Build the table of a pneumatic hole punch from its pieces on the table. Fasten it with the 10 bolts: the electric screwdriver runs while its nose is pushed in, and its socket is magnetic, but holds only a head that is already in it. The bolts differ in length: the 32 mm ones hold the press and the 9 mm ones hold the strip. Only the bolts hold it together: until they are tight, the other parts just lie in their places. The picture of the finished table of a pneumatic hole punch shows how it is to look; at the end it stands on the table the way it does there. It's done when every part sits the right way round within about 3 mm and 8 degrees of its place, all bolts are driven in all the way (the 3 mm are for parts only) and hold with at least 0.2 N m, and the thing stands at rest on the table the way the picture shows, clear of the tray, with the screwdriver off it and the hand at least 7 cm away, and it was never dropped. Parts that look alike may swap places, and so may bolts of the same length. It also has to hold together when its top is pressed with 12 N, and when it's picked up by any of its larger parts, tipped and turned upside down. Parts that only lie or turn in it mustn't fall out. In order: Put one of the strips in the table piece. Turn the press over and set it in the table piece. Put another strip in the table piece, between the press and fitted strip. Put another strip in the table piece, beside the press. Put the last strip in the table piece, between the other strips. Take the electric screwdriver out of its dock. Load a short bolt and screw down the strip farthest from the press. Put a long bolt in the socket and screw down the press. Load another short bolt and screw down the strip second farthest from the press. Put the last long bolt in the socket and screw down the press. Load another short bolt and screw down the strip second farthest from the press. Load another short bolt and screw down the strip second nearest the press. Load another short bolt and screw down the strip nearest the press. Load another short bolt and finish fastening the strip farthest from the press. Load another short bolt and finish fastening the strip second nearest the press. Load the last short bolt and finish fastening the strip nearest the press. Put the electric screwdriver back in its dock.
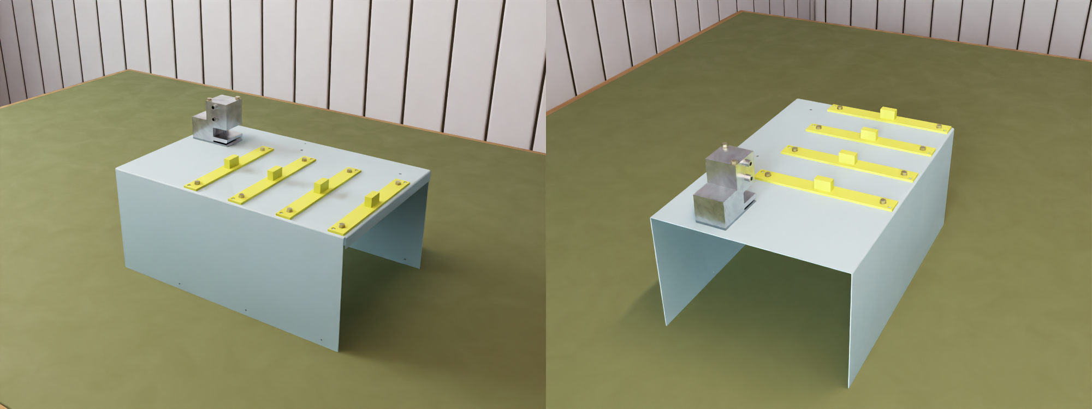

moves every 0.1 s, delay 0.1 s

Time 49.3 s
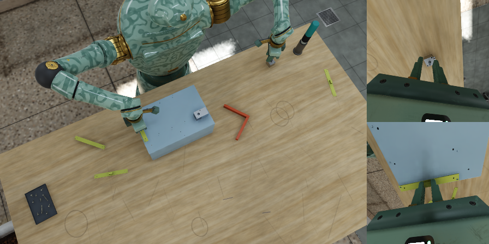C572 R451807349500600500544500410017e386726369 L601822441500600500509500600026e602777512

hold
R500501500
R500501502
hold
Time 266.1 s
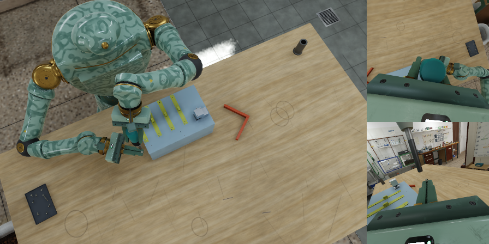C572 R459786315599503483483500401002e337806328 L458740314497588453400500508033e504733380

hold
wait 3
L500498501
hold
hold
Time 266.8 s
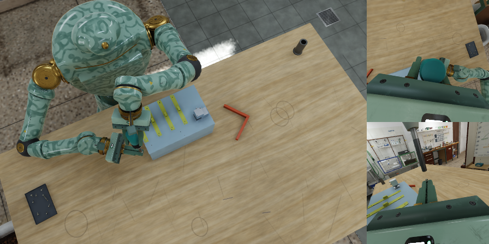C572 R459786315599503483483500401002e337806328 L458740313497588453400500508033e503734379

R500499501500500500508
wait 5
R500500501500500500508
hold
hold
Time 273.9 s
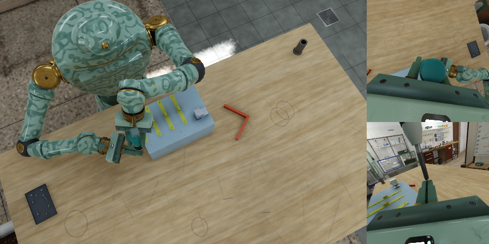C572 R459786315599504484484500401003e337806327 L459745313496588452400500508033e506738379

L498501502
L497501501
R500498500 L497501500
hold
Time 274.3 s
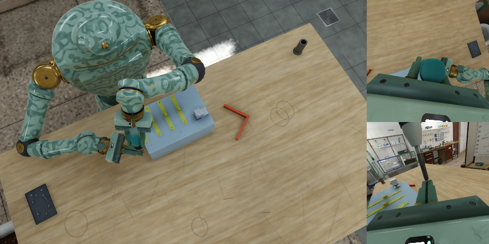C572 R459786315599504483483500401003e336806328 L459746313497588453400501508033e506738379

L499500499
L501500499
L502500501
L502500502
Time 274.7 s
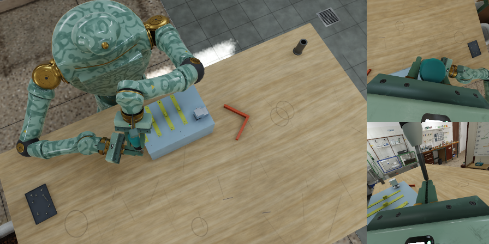C572 R459786315599504483483500401003e337806327 L459746313497588453400500508033e506738379

L500501502
L497502501
L497502501
L498502501
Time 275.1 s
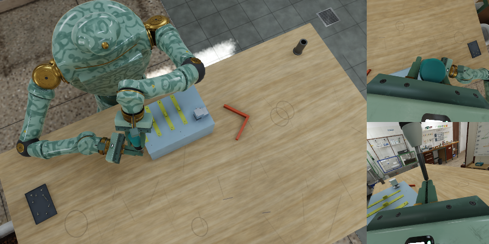C572 R459786315599504483483500401002e337806327 L459746313497588453400501508033e506738379

L499503501
L500503501
hold
hold
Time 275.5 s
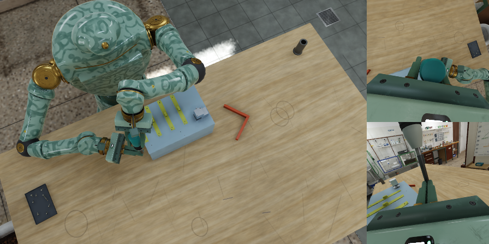C572 R459786315599504484484500401002e337806328 L459747313497588452400500508033e507739379

hold
hold
hold
hold
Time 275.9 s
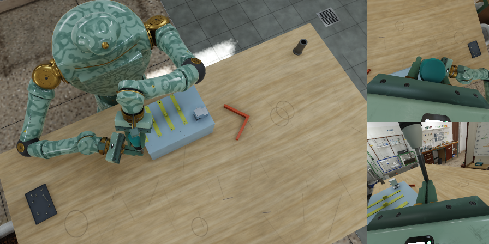C572 R459786315599504483483500401002e337806328 L459747313497588452400500508033e507738379

L499498501
L499496501
hold
hold
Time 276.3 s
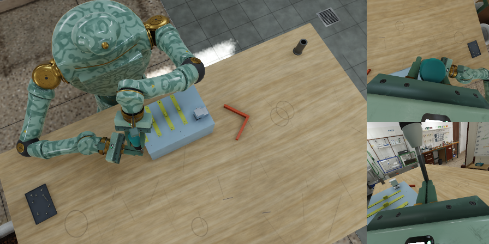C572 R459786315599503484483500401002e337806327 L459746313497588453400500508033e506738379

L500499501
Le499503498
hold
R499499501500500500508
hold
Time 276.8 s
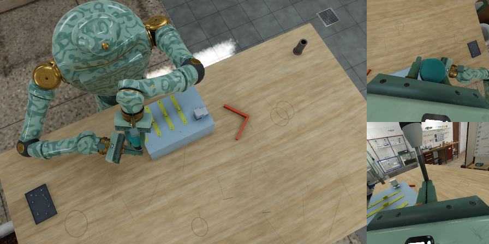C572 R459786315599504483483500401001e337806327 L459746313497588453400500508033e506739378

R500499501500500500490
hold
hold
hold
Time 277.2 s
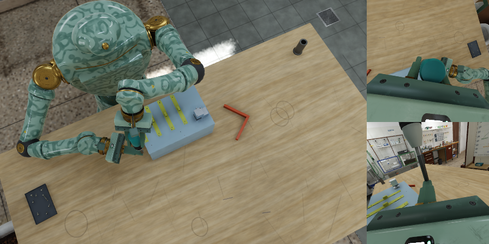C572 R459786315599504483483500401000e337806327 L459746313497588453400501508033e506739378

hold
hold
hold
hold
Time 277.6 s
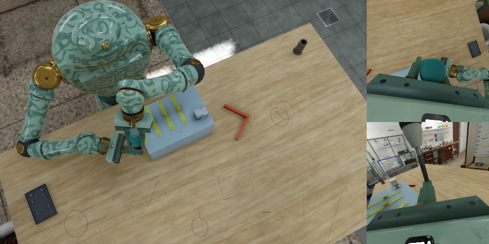C572 R459786315599504483483500401000e337806327 L459746313497588453400500508033e506739378

hold
hold
hold
hold
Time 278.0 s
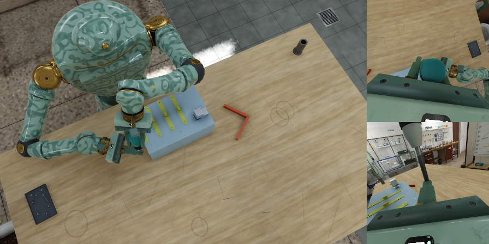C572 R459786315599504483483500401000e337806327 L459746313497588453400500508033e506739378

hold
hold
hold
hold
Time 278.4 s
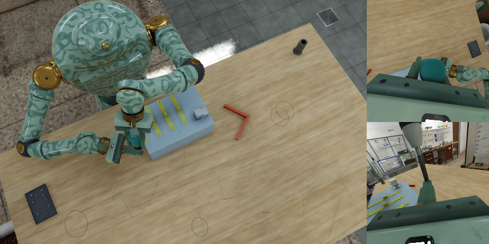C572 R459786315599504483483500401000e337806327 L459746313497588453400500508033e506739378

hold
hold
hold
hold
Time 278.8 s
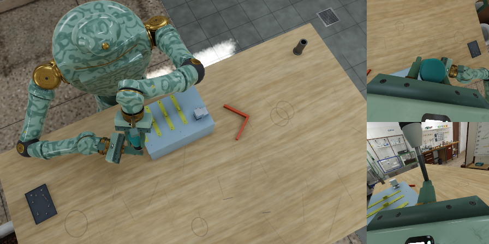C572 R459786315599504484483500401000e337806327 L459746313497588453400500508033e506739378

hold
R499499501500500500514
R499499501500500500510
hold
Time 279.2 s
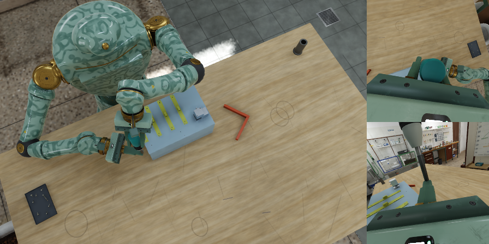C572 R459786315599504483483500401006e337806327 L459746313497588453400500508033e506739378

R500500501
hold
R497500501
R492500501
R484503499501500502500
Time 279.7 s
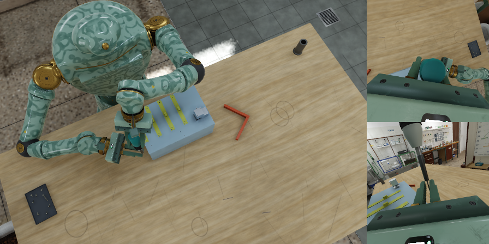C572 R458786315599504483483500401010e335806328 L459746313497588453400500508033e506739378

R477506496503500504500
R469511491506501508500
R462515487509501512500
R457517483511502514500 L501496502
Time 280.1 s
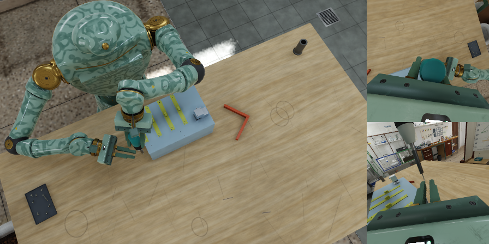C572 R449789313598511483482504402010e325798329 L459746313497588453400500508033e506739378

R454518479512503516500 L503494504
R453519477513503517500 L512493511
R453519478513503516500 L523494520
R454518479512504516500 L533496527
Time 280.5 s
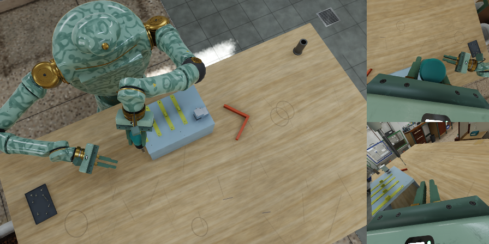C572 R429797304592535483476517404010e310780334 L461745315497588453400501508033e508738380

R455517480512504517500 L538498531
R453519480511505518500 L540496533e535504528
R451522479511506518500 L541494534
R451522479511506517500 L541495534
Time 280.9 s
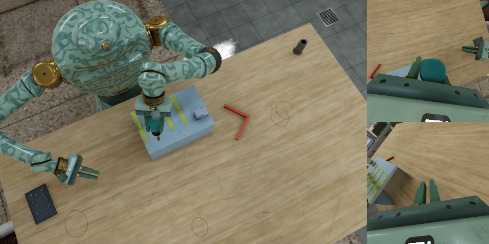C572 R409805295580559486464526410010e304774340 L477744327497588452400500508033e523739391

R451520479510506517500 L542498533
R453518478510507518500 L542498532
R454518477509508519500 L541497532
R455518477508509519500 L538497531
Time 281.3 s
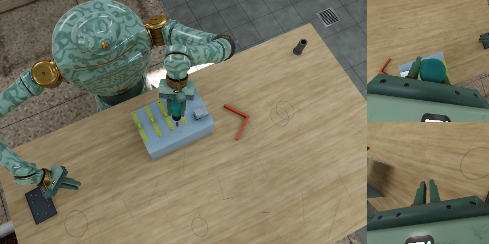C572 R388814285561578490449529419010e303773341 L494743341497588453400500508033e536741406

R454518477508509518500 L535500529
R452517479507509518500 L528503523501501499500
R450517480507509519500 L521505516
R450517478506510519500 L512506509
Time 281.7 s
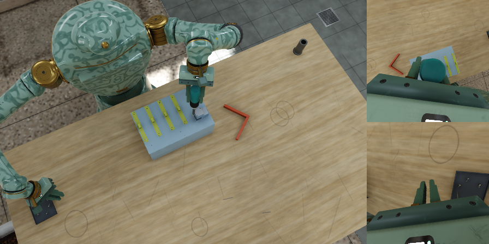C572 R369821276538592493432523430010e306774338 L509744353497588453400501508033e544744421

R451518476505510518500 L505505503
R455519478504509517500 L501502501
R460520482503508516500
R470519488502506512500
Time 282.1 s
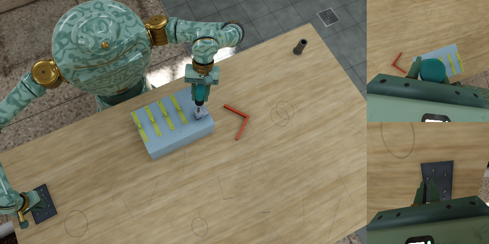C572 R348829266513599498419510442010e311775333 L513746355497588453400501509033e545747424

R481519493501504508500
R490515496500502505500e505501496
R496509499
R499503500
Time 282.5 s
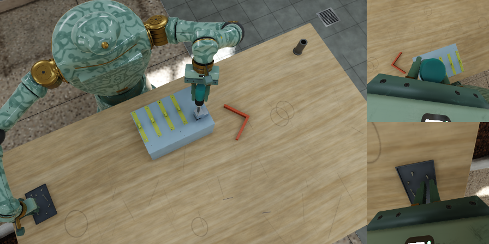C572 R339837263501600500415501448010e314777331 L513746355497588454400501509033e545747424

hold
hold
hold
hold
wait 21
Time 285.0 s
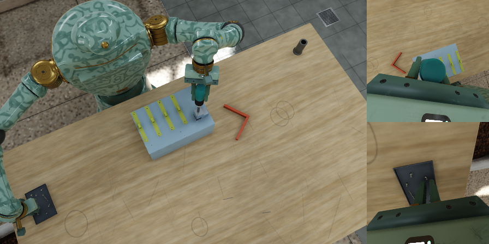C572 R338837262500600500415500448010e314777331 L513746355497588453400501509033e545747424

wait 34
L500499501
R500501501500499500500 L500499500
R500502500 L499500499
R501503500500499500500 L499502499
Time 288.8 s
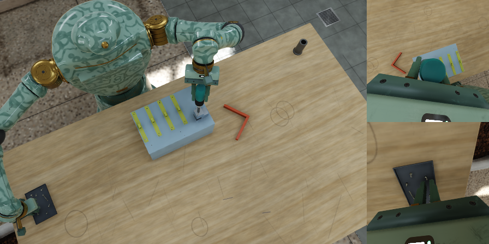C572 R339838263500600500415500447010e314777331 L513746354497588453400501509033e545747424

R501503500500498500500 L499505499
R500503500 L499504500
R500503500 L500503501
R500503500
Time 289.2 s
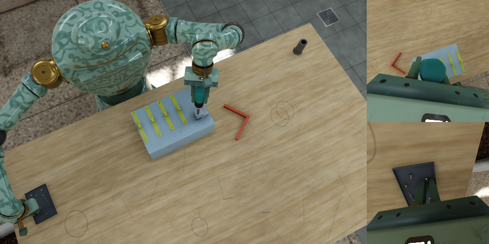C572 R339840262500600500416500446010e315778330 L513749354497588453400501509033e546748423

R500502501 L500500502
R500501501 L499500502
R499501501500500500503 L499501501
R500501501
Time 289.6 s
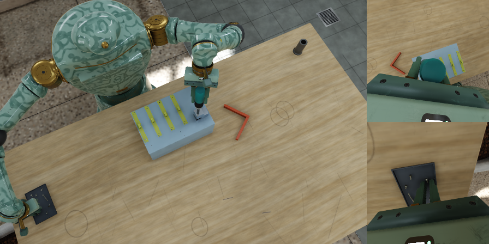C572 R339841262500600500416500446013e315778330 L513750354497588453400501509033e546749424

R500500501500500500496 L500501501
R500500501
hold
L500501500
hold
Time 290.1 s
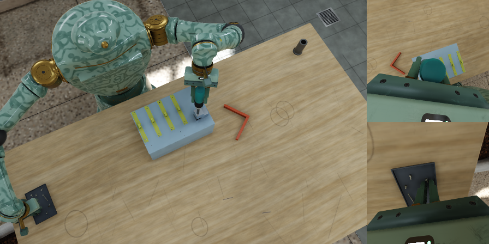C572 R339841262500600500416500446008e315779330 L513750354497588453400501509033e546749424

hold
R500500500500500500503
R500500500500500500503
R500500501500500500496
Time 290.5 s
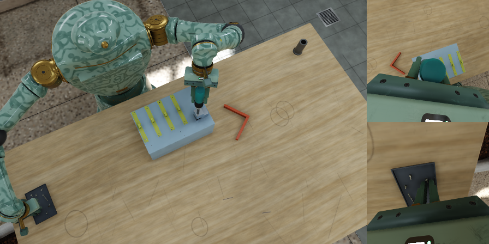C572 R339841262500600500416500446011e315779330 L513750354497588453400501509033e546749424

hold
hold
hold
R500500500500500500495
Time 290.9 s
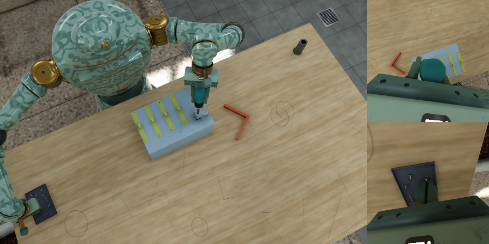C572 R339841263500600500416500446004e315779330 L513750354497588453400501509033e546749424

hold
hold
hold
hold
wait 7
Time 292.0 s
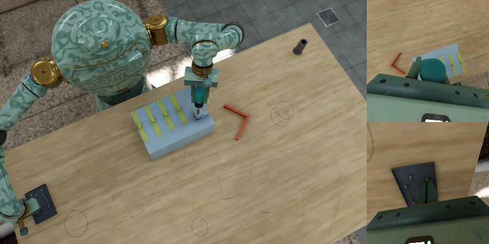C572 R339841263500600500416500446002e315779330 L513750354497588453400501509033e546749424

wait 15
L500500500
L500497500
L499496500
R500500500 L499497501
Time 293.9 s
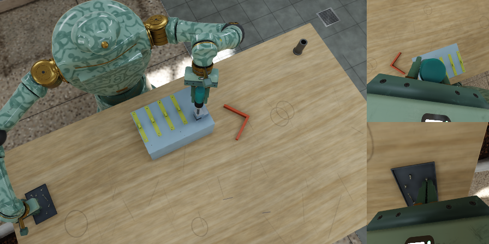C572 R339841263500600500416500446002e315779330 L513749354497588454400501509033e546749424

hold
L500499501
hold
L499500501
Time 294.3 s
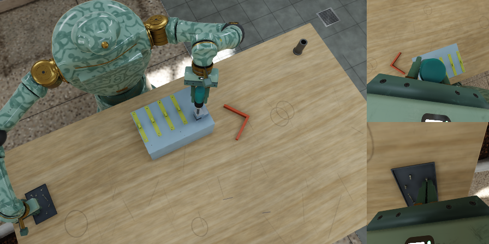C572 R339841262500600500416500446002e315779330 L513749354497588453400501509033e546749424

L499501501
L500501501
hold
hold
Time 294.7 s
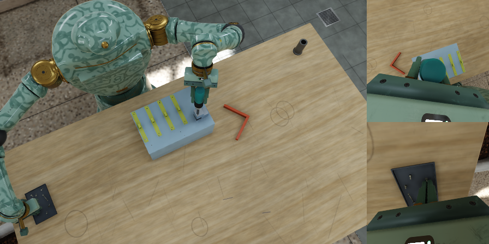C572 R339841262500600500416500446002e315779330 L513750354497588454400501509033e546749424

hold
hold
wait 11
R500497500
R500494501
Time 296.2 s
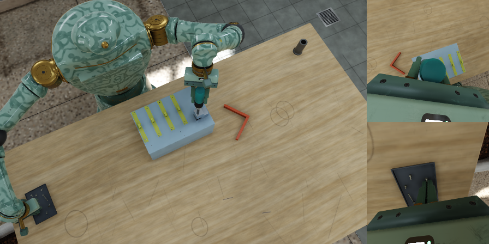C572 R339841262500600500416500446002e315779330 L513750354497588454400501509033e546749424

R504489503499499498500 L499500501
R511484507499497496500 L499502502
R523480511499495493500 L499504502
R534478516498494490500 L500506502
